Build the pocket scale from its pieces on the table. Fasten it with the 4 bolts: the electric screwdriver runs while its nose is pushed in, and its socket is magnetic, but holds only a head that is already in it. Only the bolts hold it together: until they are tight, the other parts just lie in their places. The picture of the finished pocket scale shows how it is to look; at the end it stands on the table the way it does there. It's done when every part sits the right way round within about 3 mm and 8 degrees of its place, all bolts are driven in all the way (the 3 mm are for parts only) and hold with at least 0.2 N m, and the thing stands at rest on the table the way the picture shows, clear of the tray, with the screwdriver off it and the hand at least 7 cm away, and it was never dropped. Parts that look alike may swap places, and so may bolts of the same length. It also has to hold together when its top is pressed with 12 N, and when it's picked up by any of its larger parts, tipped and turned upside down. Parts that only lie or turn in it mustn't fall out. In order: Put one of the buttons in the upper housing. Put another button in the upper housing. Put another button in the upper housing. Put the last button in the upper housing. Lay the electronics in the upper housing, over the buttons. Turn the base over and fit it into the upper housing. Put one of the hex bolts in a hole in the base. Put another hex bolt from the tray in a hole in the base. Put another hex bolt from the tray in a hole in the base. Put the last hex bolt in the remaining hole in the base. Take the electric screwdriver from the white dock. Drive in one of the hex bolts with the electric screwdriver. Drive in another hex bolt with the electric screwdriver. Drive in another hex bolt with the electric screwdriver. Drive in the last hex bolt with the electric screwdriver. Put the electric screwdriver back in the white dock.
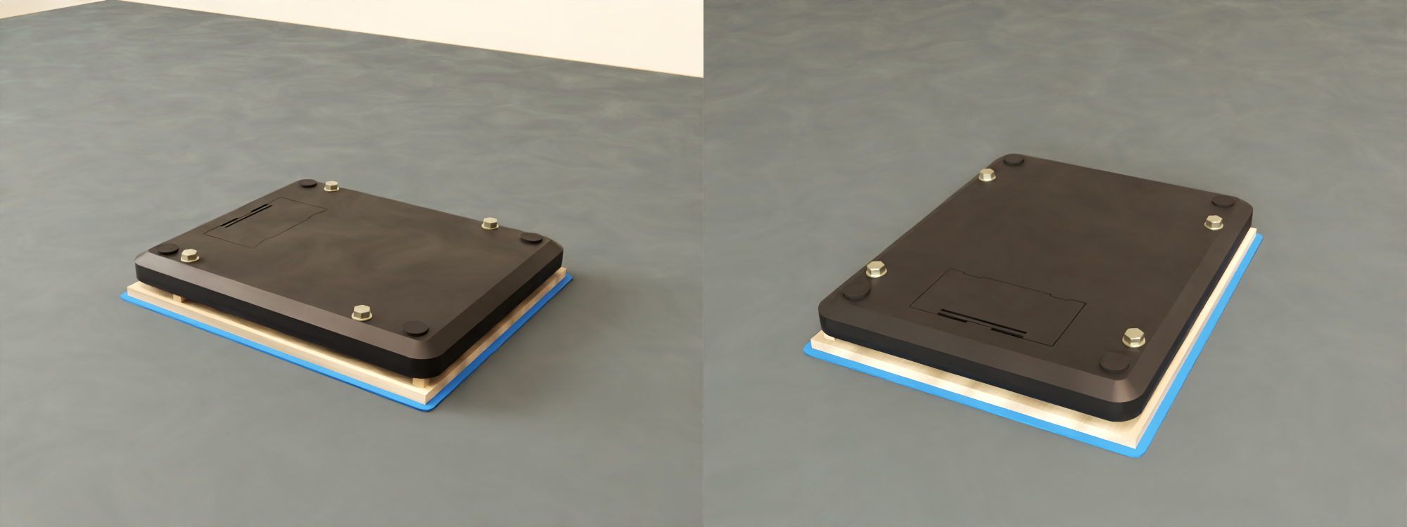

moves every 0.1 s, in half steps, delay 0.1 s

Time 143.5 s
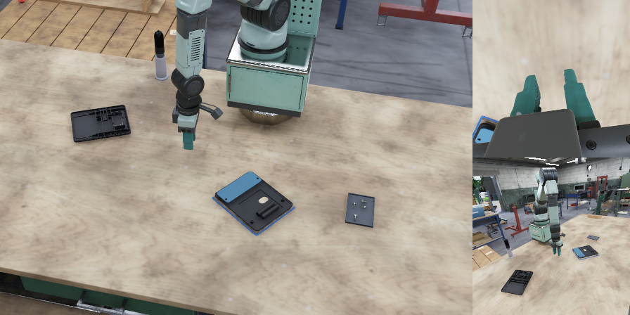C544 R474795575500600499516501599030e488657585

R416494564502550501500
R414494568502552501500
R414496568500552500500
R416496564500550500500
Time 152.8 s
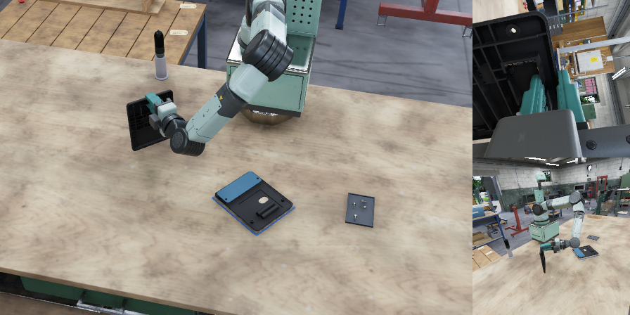C544 R446764588447504584498400504017e528698550

R559502465519472515500
R552506471518478513500
R532512484511488508500
R515516494506494505500
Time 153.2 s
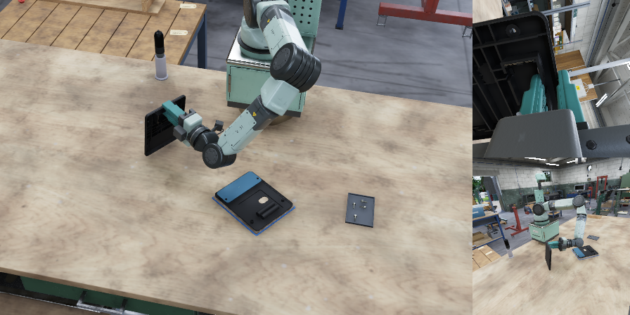C544 R459765580430485570510401489017e546707550

hold
R501502498
hold
hold
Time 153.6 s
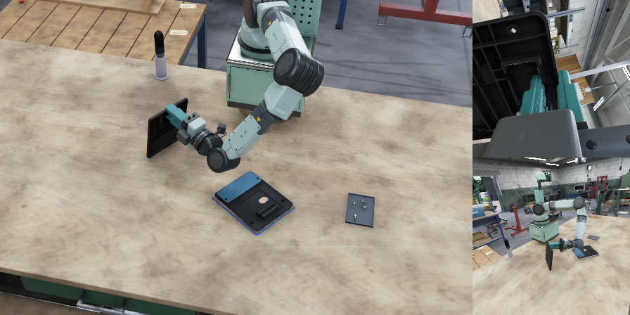C544 R461767579429483568512401488017e548710550

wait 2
R500502500
R500504500
R500506500
R500508500
R500500500
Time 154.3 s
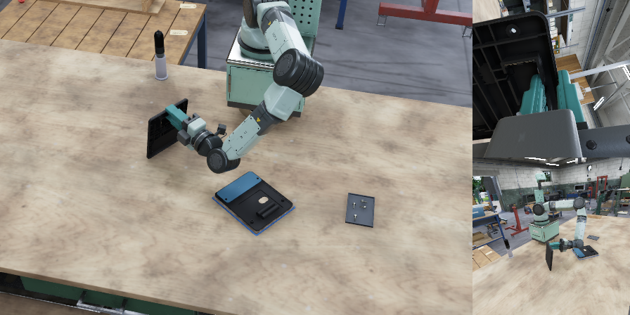C544 R461768579429483569512401488017e548711550

hold
hold
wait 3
R500500500500500500514
R500500500500500500513
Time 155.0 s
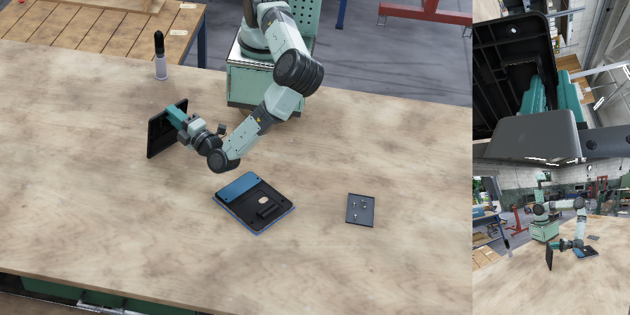C544 R461768579429483569512401488017e548711550

hold
hold
hold
R500500500495500494500
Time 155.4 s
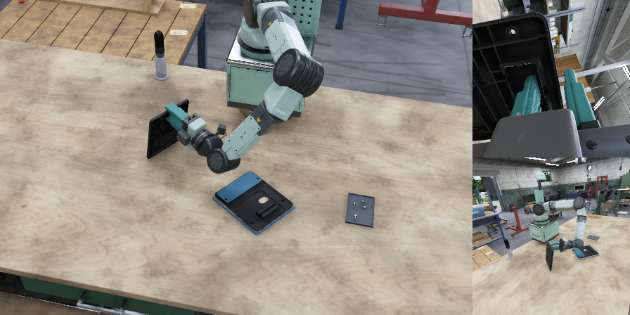C544 R461768579429483569512401488030e548711550

R500500500487500488500
R499500502480500480500
R498500503477500475500
R496500502475500473500
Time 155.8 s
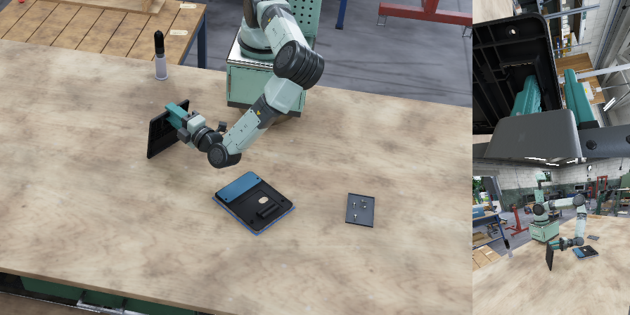C544 R461768580428495570503400496030e548703551

R496500502474500475500
R499502502474500475500
R500504500475500473500
R500506500475500473500
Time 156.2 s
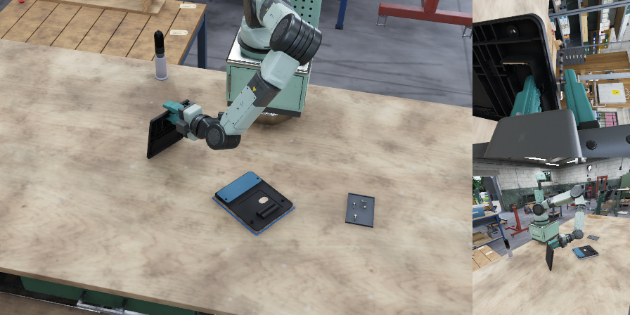C544 R460768580430522568484402515030e544687554

R500508500475500473500
R500508500475500473500
R501506498475500473500
R501506498474502475500
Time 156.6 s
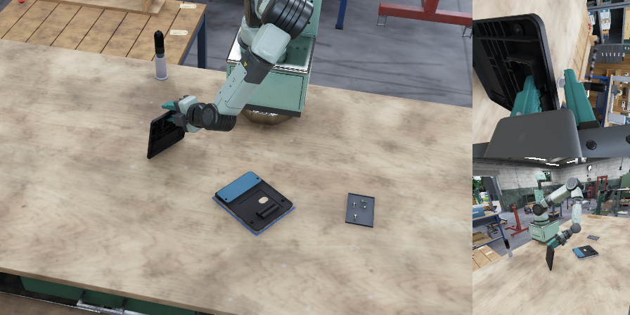C544 R460769580436547561466412532030e537672559

R501508498472502474500
R503508500475500473500
R503506500475500473500
R502506497475500473500
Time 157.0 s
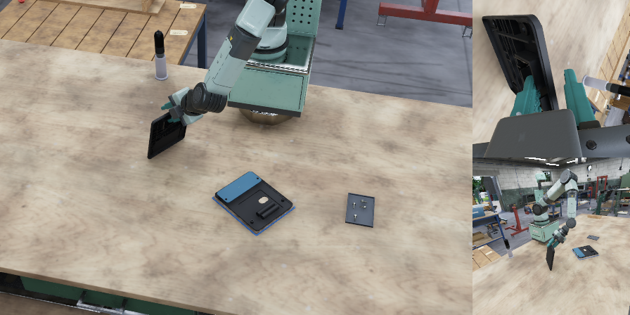C544 R460771580448569550451428548030e528660567

R502508497475500473500
R502506497474500475500
R504506498472500474500
R504506495473500472500
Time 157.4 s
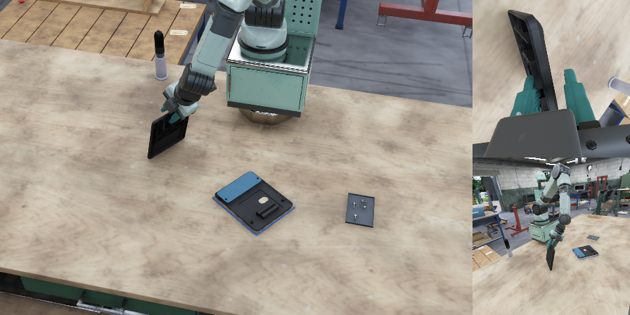C544 R461772579461584538440446558030e517650577

R504506495475500473500
R504504495479500479500
R504504498483500482470
R501502498488500489500
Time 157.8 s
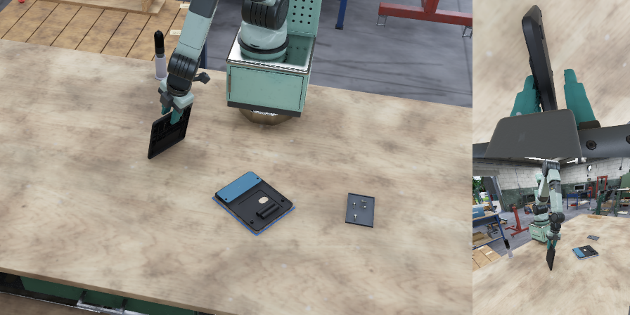C544 R462773578479596519431472567030e503644589

hold
hold
hold
hold
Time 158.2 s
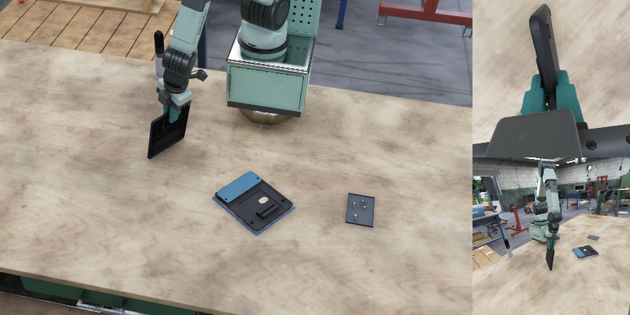C544 R462774578484598514430479568015e499643593

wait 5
Re518502483
hold
hold
hold
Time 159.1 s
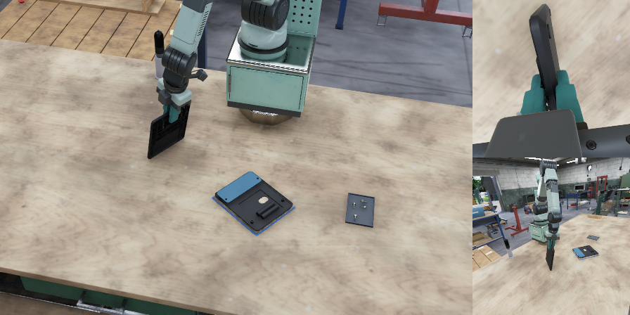C544 R462774578484598514430479568015e502644591

hold
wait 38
R500490500
R500476500
R501454498
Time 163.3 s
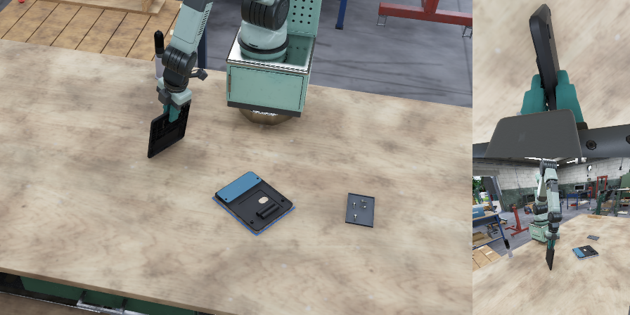C544 R462772578484598514430479568015e502643592

R501438498
R509432492502500501500
R522440481505502504500
R543460467510502507500
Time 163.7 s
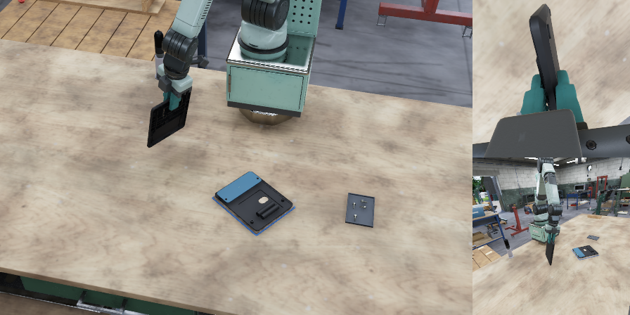C544 R463760577483597515430478568015e507637600

R562484452513502510500
R572498444513502512500
R576500440513502512500
R577498438512502511500
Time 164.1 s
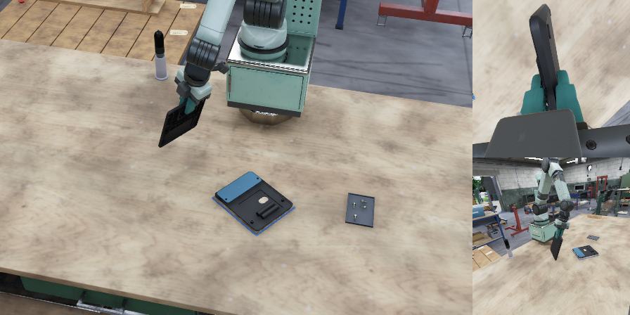C544 R477756566476594524434466567015e518636596

R577498435512502511500
R577498435513502512500
R577500438513502512500
R577500438513502512500
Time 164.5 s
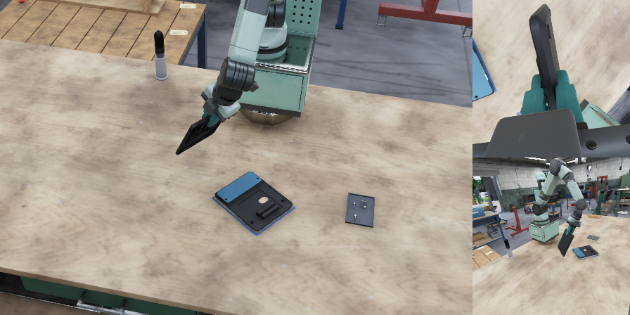C544 R493756553469589533438454564015e528642586

R577498438513502512500
R576498440513502512500
R576500440513502512500
R573504440513502512500
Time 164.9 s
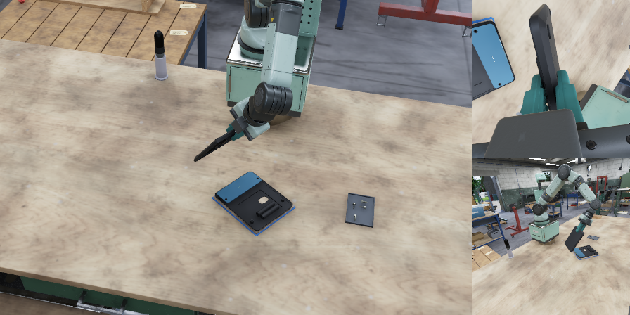C544 R510755540461582542444443560015e539651576

R573508440512500511500
R560528450510500510500
R541554463507500508500
R520570480505500504500
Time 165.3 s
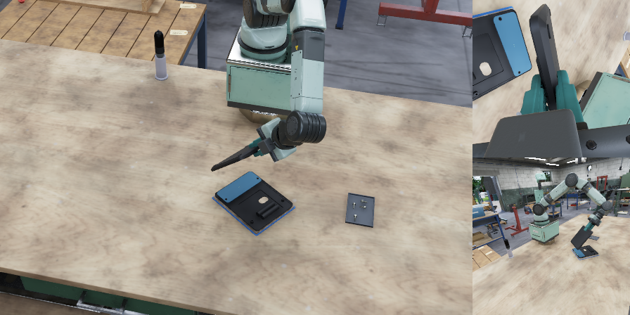C544 R524759528455575549450434556015e548664566

R508572493
R503560500
R502544501
R500524500
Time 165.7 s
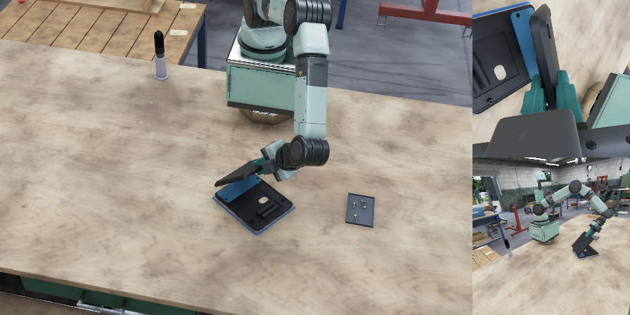C544 R526773527455574550450433555015e551676560

hold
hold
hold
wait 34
R502504497500500503500
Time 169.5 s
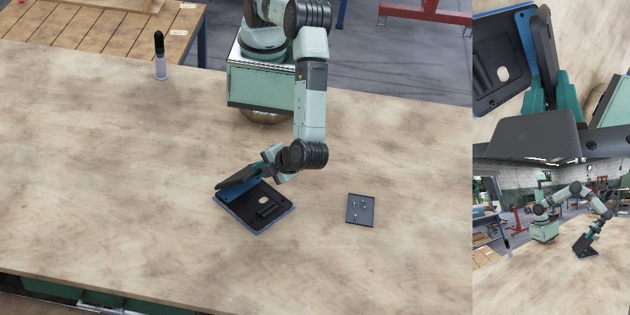C544 R526775527455574550450433555015e551678559

R505510494504500505500
R505514494505500506500
R502512497
R501510498
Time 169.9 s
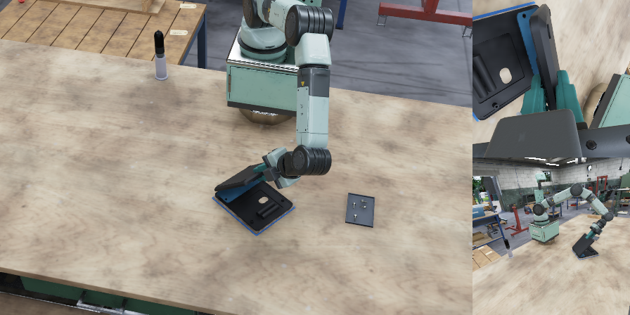C544 R526778526452572551452430553015e552682557

R500508500
R500508500
R500506500
R500504500
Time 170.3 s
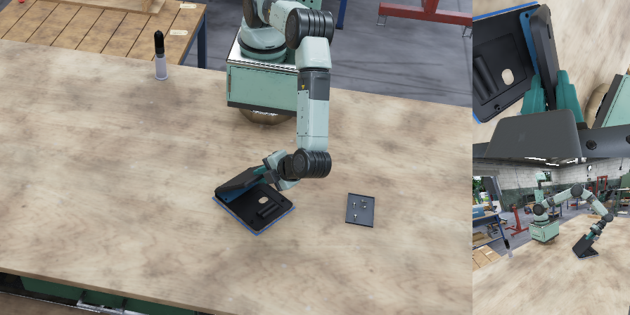C544 R527779525452571551452430553015e553684557

R500504500
R500506500
hold
R500506500
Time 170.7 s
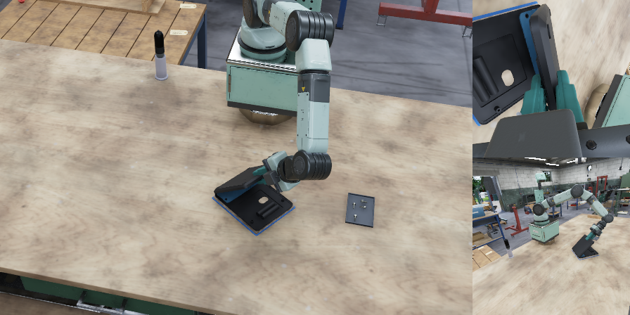C544 R526780526452570552453429553015e553685556

hold
hold
R501502498
hold
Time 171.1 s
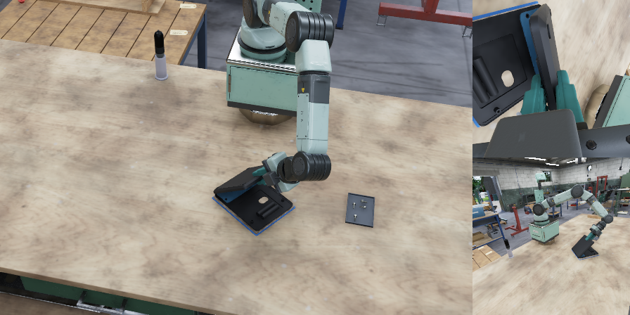C544 R526781526452571552453429552015e553685556

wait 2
Re506496502
hold
R501500498
hold
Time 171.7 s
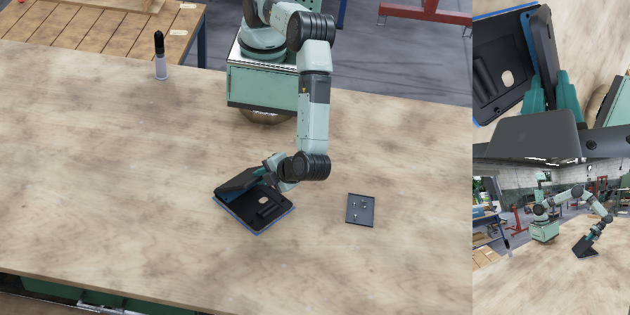C544 R526781526452571552453429552015e554685556

hold
R501500498
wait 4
R500500500
R500502500
hold
hold
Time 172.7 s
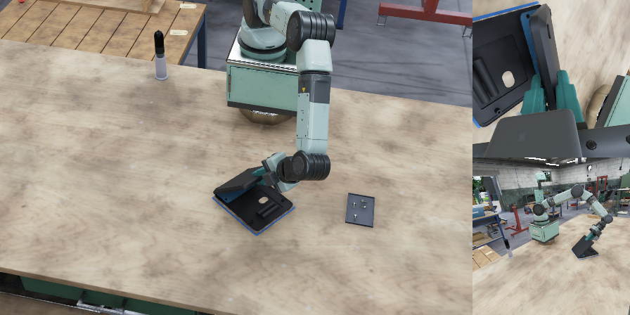C544 R526781526452571551453430553015e554685556

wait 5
R500496500
R500492500
R500488500
R500486500
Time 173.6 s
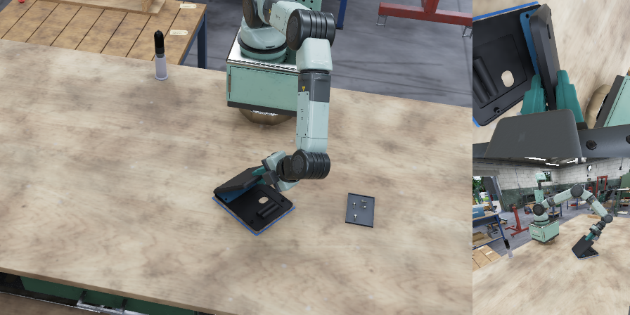C544 R526780526452571551452430553015e553684557

R500486500
R500486500
R501486498
R501486498
